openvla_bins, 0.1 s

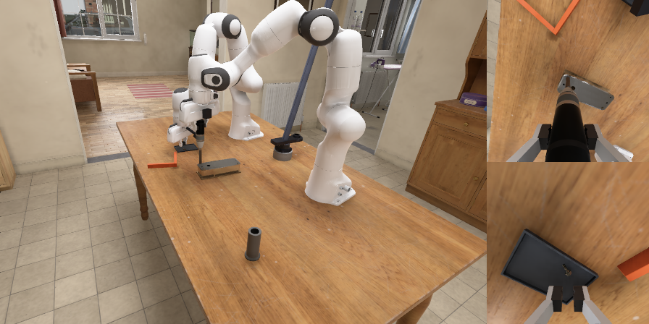R -323 -100 1461, -7 89 46, -45 38 -81, 12. L -184 -153 1165, -6 89 45, 61 -32 73, 37. Camera 630, 6 -89 -45

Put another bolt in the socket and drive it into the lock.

128 128 128 128 128 128 39 128 129 129 128 128 128 86
